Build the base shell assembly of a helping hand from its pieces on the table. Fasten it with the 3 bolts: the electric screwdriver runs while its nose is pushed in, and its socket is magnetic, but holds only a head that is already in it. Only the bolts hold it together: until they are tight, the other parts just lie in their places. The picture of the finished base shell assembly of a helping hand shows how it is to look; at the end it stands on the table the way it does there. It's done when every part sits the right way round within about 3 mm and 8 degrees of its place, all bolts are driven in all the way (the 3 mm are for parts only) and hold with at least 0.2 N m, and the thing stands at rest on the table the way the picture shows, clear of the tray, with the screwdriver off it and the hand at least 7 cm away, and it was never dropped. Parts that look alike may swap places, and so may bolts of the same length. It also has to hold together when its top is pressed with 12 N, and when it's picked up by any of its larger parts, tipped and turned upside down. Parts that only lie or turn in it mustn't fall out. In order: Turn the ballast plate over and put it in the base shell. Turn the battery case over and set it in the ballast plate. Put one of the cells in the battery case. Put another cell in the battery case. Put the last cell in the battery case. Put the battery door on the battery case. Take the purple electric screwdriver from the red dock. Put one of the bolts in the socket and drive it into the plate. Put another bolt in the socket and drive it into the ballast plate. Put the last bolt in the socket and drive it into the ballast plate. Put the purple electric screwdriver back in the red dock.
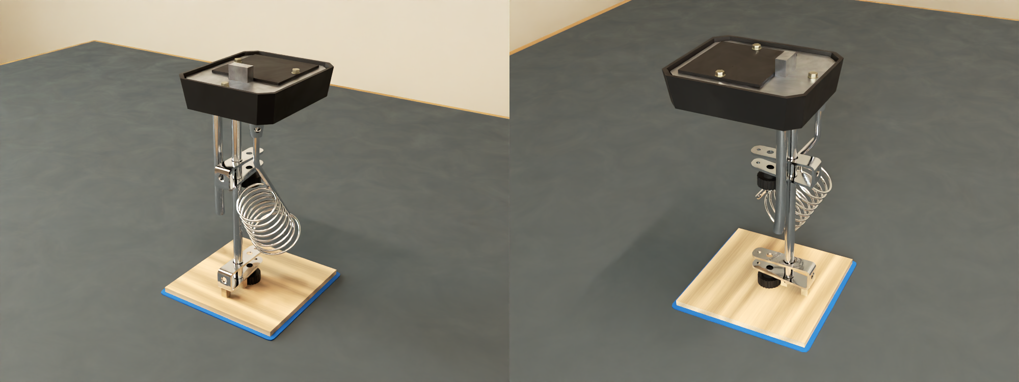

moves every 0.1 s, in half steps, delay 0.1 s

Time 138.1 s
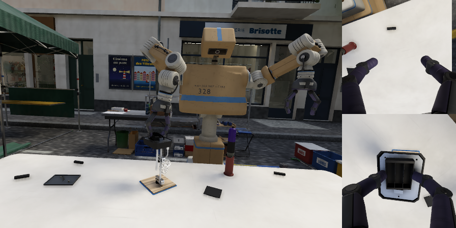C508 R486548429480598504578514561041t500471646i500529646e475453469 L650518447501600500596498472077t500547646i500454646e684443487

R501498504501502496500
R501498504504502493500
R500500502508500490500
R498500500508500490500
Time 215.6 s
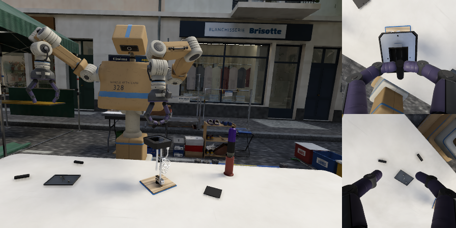C508 R348520456499600500579501561059t500462646i500537646e318438501 L489537424504600492421498439009t500514629i500489630e522452467

L500514502
L500512502
L500506502
hold
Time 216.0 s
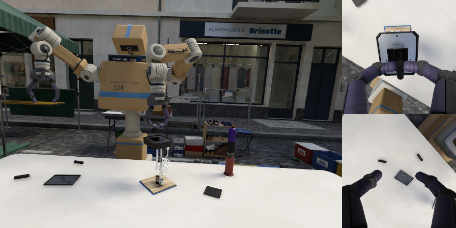C508 R348520456499600500579501561059t500462646i500537646e318438501 L489541424504600492421498438009t500514629i500489630e522454466

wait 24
L505504503
L507512502
L506520500502500500500
L506526500502500501500
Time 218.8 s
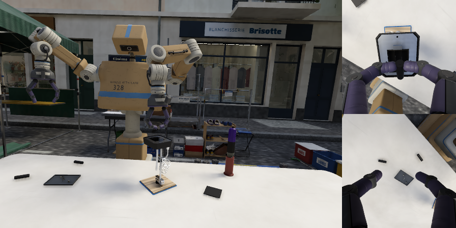C508 R348520456499600500579501561059t500462646i500537646e318438501 L489542424504600492421498438009t500514629i500489630e522455466

L506530500502498501500
L505530503
L501524504
L501516506
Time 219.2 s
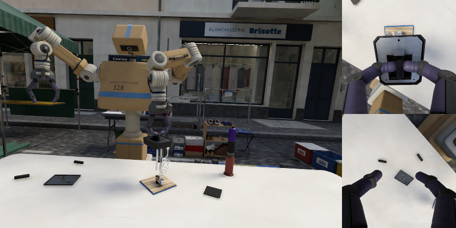C508 R348520456499600500579501561059t500462646i500537646e318438501 L490550424503600494422499438009t500514629i500489630e522460464

L501510506
L501504506500500502500
L500500506
Lt500497498i500506497
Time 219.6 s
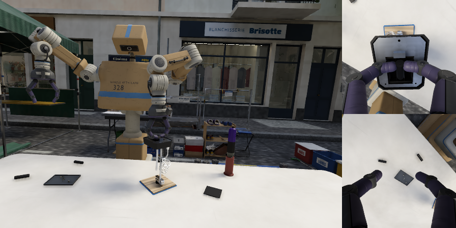C508 R348520456499600500579501561059t500462646i500537646e318438501 L490552424503600494422499438009t500514629i500489630e522461464

L499498504t500499499i500502499
Lt500501500i500499500
Lt500503500i500497500
Lt500504500i500496500
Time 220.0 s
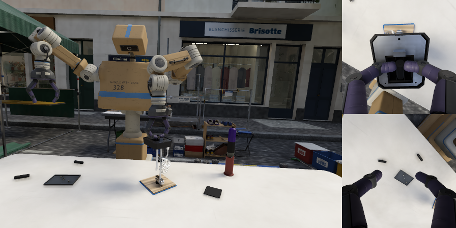C508 R348520456499600500579501561059t500462646i500537646e318438501 L489552425503600494422499438010t500515630i500488630e522461464

hold
Lt500501500i500497500
Lt500499500i500497500
hold
L504492499498500499500
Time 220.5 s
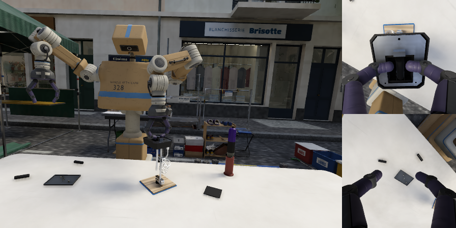C508 R348520456499600500579501561059t500462646i500537646e318438501 L489552425503600495422499438018t500518630i500484630e522461464

L507486494495500495500t500495500i500504500
L507488496
Lt500495500
L502496501t500501500i500501500
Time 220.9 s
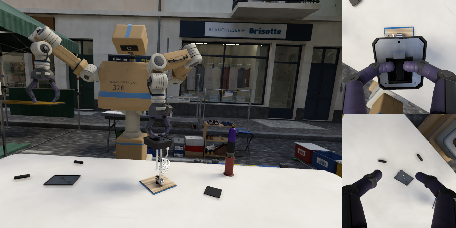C508 R348520456499600500579501561059t500462646i500537646e318438501 L490550423505600492422499438011t500514630i500486630e522460464

Lt500499499i500503498
Lt500497498i500506497
Li500506497
Lt500497499i500505498
Lt500498500
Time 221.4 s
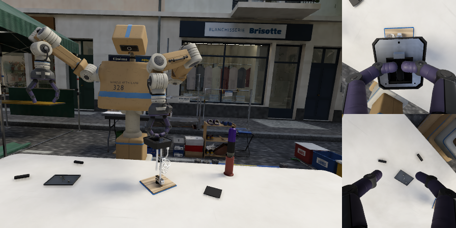C508 R348520456499600500579501561059t500462646i500537646e318438501 L490550423505600492422499438003t500511628i500491628e522460464

Lt500498500i500503500
Lt500502502i500496503
hold
Li500496503
hold
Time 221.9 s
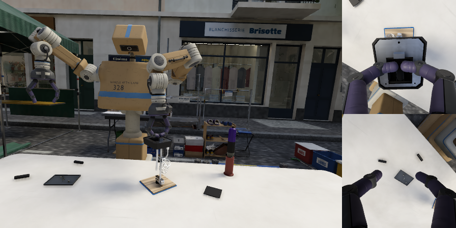C508 R348520456499600500579501561059t500462646i500537646e318438501 L490550423505600492422499438004t500511629i500490629e522460464

hold
L501498504
L501502504
L499504504499502502500
L500504506
L500502506
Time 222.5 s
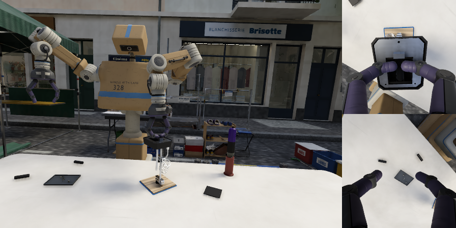C508 R348520456499600500579501561059t500462646i500537646e318438501 L490551424504600492421498438006t500512630i500489631e522460464

L499502504
L499502504
L500502506
L498502507t500499500i500502499
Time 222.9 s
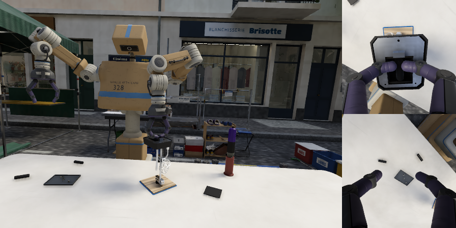C508 R348520456499600500579501561059t500462646i500537646e318438501 L490552424504600492421498439007t500512630i500489631e523461464

L498502507t500496499i500505498
L498502507t500494497i500508496
L500502506
Li500506497
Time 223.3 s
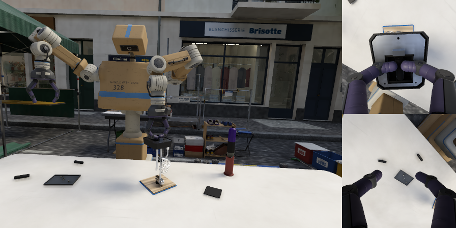C508 R348520456499600500579501561059t500462646i500537646e318438501 L489552425504600492421498439001t500510629i500492630e523461464

Lt500498500
Lt500498500
Lt500497499
Lt500497499i500504499
hold
hold
Lt500497499i500505498
hold
hold
Lt500496498
Li500505497
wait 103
Rt500495501i500505501
Rt500484503i500516503
Rt500474502i500528502
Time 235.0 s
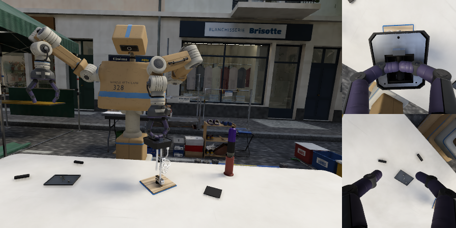C508 R348520456499600500579501561061t500461646i500538647e318438501 L489553425504600492421498439000t500507629i500494629e523461464

Rt500472499i500530499
Rt500482498i500522497
Rt500489498
Rt500493498
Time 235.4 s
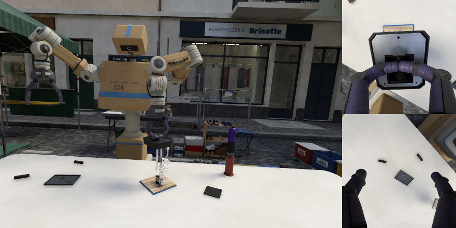C508 R348520456499600500579501561122t500431647i500570648e318438501 L489553425504600492421498439000t500507629i500494629e523461464

Rt500496499
Rt500499500
Rt500501500
hold
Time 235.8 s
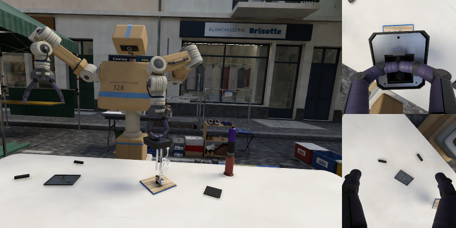C508 R348520456499600500579501561126t500426646i500574646e318438501 L489553425504600492421498439000t500507629i500494629e523461464

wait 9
R505502503500498500500t500511500i500489500 L501492504
R509514504500494498500t500512500i500488500 L501482504
R516532506499490494500t500511500i500489500 L506470507
R523550511498486490500t500508500i500489500 L514456513
R530566513495480489500t500506500i500489500 L524444523502500501500
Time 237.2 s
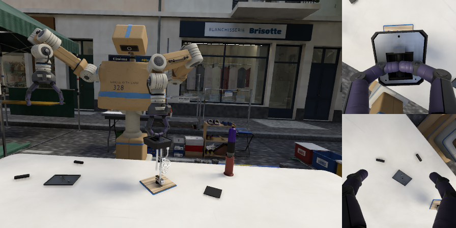C508 R350524456501600499576500565108t500437646i500562647e317440500 L489549426504600492421498439000t500507629i500494629e523459465

R536580513495476487500t500505500i500489500e478560479 L540438535e540458529
R538586513494474485500t500506500i500489500e477572475 L553438544505500503500e549450539
R539588515494474485500t500507500i500489496e480576478 L559440553507500502500
R538586513492476485500t500508500i500489492 L561442554507500502500e557460552
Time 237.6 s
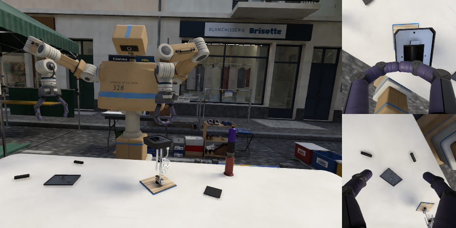C508 R357541458511599498564495577088t500445646i500550647e312452496 L497537432502600493421497439000t500507629i500494629e533450472

R538586513490474486500t500508499i500487485 L564440556507500502500e554458558
R538586513490474484500t500508497i500488487e492568485 L563442554507500502500
R538586513490476484500t500508494i500489492 L556452550507500502500
R538586511488476486500t500508491i500490497 L543460541e528476544
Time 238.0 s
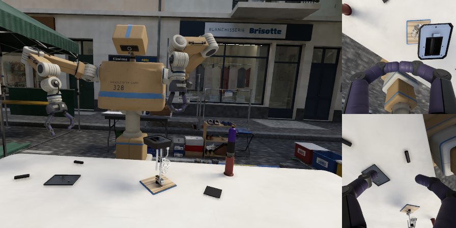C508 R367563461524597495545493589058t500456644i500531632e310470491 L512523445500600497421498439000t500507629i500494629e549441487

R538588513486474487500t500511488i500494499e503572489 L533470531504500501500
R535582514488476486500t500511490i500495500 L521482519e504486517
R532572512488480486500t500509494i500497500e502568501
R527560510489484488500t500506497
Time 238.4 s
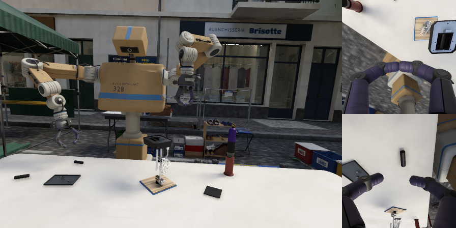C508 R375580463533594494529496595039t500468633i500524631e312481488 L518519450499600498421498439000t500507629i500494629e551439493

R518548508492488492500t500505499
R511526503495492495500t500505500
hold
R500500502t500502500
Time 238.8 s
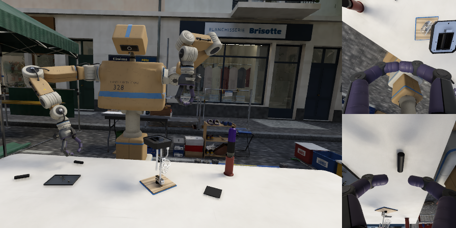C508 R380590464539592492520500598030t500475630i500522631e313490489 L518518450499600499421498439000t500507629i500494629e551438493

R500498502498500500500
hold
hold
hold
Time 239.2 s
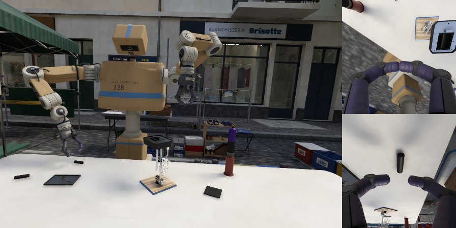C508 R380591464539592492520501598028t500477630i500522631e313491489 L518518450499600499421498439000t500507629i500494629e551438493

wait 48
R499500502
R497508503
R495518505
R495528505
R493532506
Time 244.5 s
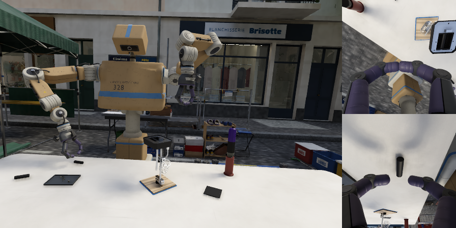C508 R379594465539592492520501598028t500477630i500522631e313492489 L518518450499600499421498439000t500507629i500494629e551438493

R495530505
R497526505
R499516502
R499506502
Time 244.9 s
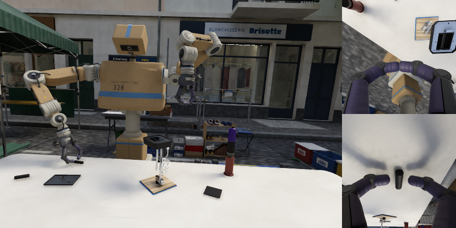C508 R378601465539592492520500598028t500477630i500522631e314496489 L518518450499600499421498439000t500507629i500494629e551438493

hold
hold
R500498502
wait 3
R500498502500498498500
R500500502
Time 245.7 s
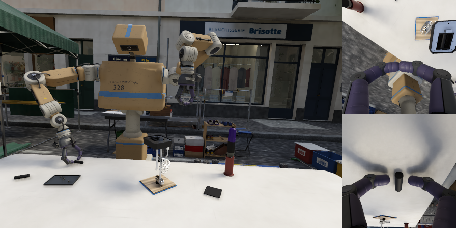C508 R378601465539592492519501598028t500477630i500522631e314497489 L518518450499600499421498439000t500507629i500494629e551438493

R499502502
R500502502
R500502502
R500502502
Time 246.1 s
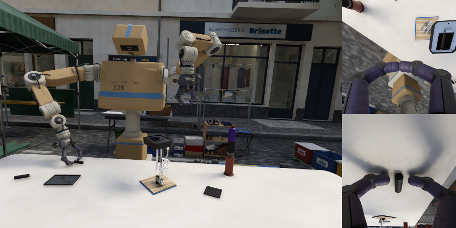C508 R378602465540591492519501598028t500477630i500522631e314498489 L518518450499600499421498439000t500507629i500494629e551438493

R500502502
R500502502
R500498502
hold
hold
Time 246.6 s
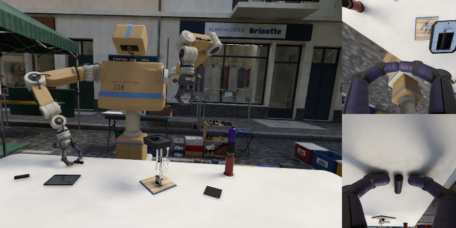C508 R378603465540591492519501598028t500477630i500522630e315498489 L518518450499600499421498439000t500507629i500494629e551438493

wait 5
Rt500504500i500495500
R500502502
R500504502t500504500i500495500
Rt500503500i500495500
hold
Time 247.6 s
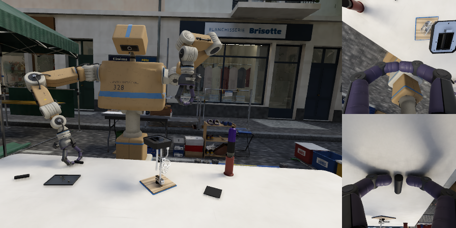C508 R378603465540591492519501598020t500481630i500518630e315498489 L518518450499600499421498439000t500507629i500494629e551438493

Rt500503500i500496500
Ri500496501
Rt500503501i500496501
Rt500503501i500496501
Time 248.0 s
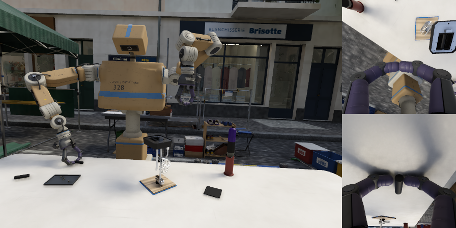C508 R378603465540591492519501598014t500484629i500514630e315498489 L518518450499600499421498439000t500507629i500494629e551438493

R499502502t500503501i500496501
R499502502t500499500i500499500
R499500502t500501499i500496498
R499498502t500503498i500493496
R499492502
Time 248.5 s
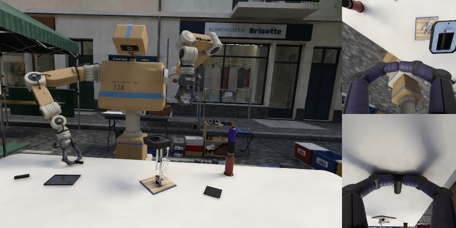C508 R378603465540591492519501598011t500485629i500512630e315498489 L518518450499600499421498439000t500507629i500494629e551438493

R500486502t500505498
R500482502i500494498
R500484502
hold
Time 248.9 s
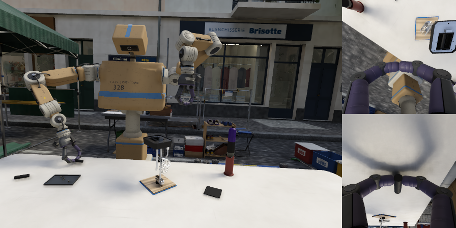C508 R378600466540591492519501598009t500486629i500511630e314497490 L518518450499600499421498439000t500507629i500494629e551438493

Ri500493497
R500496502
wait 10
R500496502
R500488500
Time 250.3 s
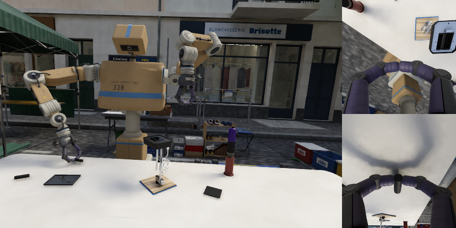C508 R378600465540591492519501598009t500486630i500511630e313496490 L518518450499600499421498439000t500507629i500494629e551438493

R502478500499496502500
R501468498495490503500
R502460491493482504500
R503456487489474507500
